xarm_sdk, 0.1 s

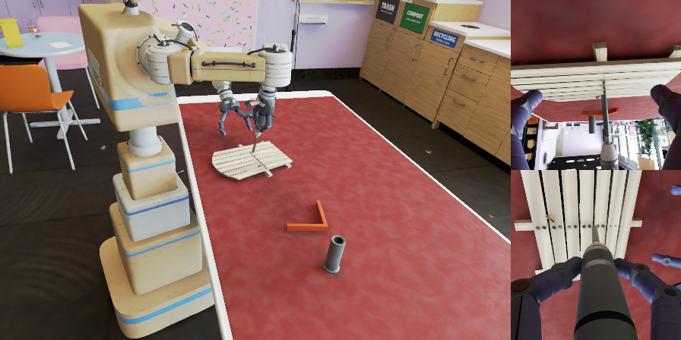R 404 -194 169, 3 26 -96, 0 96 26, 26, tips 0 -19 145, 0 23 146. L 395 -28 75, -3 -71 -70, 100 -5 1, 109, tips 0 63 146, 0 -62 147. Base. Camera -248 -1185 758, 45 70 -56, 86 -51 6
right.set_servo_cartesian([403.6, -193.8, 169.2, 164.8, 1.7, 179.4])
right.set_gripper_position(172)
right.move_thumb(0.0, -19.1, 145.0)
right.move_index(0.0, 23.1, 146.4)
left.set_servo_cartesian([394.8, -27.9, 74.8, 179.0, 45.3, 86.3])
left.set_gripper_position(736)
left.move_thumb(0.0, 63.3, 146.4)
left.move_index(0.0, -62.4, 146.8)
base.move(0.0, 0.0, 0.0)

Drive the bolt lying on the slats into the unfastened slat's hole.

right.set_servo_cartesian([403.2, -177.3, 173.4, 172.5, 1.5, 179.6])
right.set_gripper_position(69)
right.move_thumb(0.0, 5.9, 133.1)
right.move_index(0.0, -16.3, 126.4)
left.set_servo_cartesian([394.4, -27.0, 73.8, 179.1, 45.2, 86.4])
left.set_gripper_position(735)
left.move_thumb(0.0, 63.0, 146.3)
left.move_index(0.0, -62.7, 146.8)
base.move(0.0, -0.1, 0.0)
